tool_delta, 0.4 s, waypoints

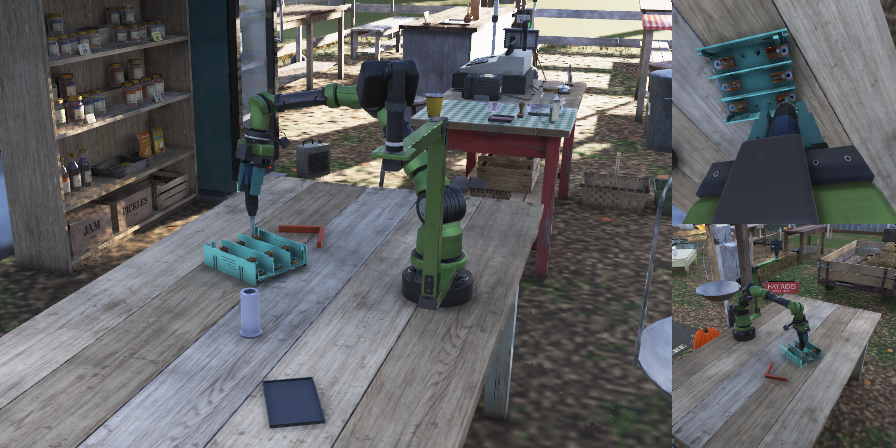R -223 590 1970, -16 97 -18, -73 0 68, 37. Camera 771, 0 33 94, 100 -1 0

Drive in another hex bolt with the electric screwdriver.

R499500503500500500490
